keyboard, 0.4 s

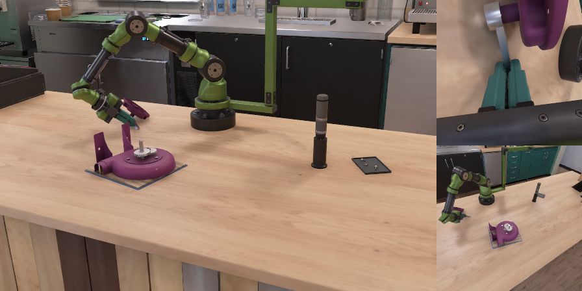R -342 591 1834, 70 64 31, 61 -77 19, 7. Camera 614, -1 36 93, 100 2 0

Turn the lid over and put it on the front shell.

> a1 r22 x7
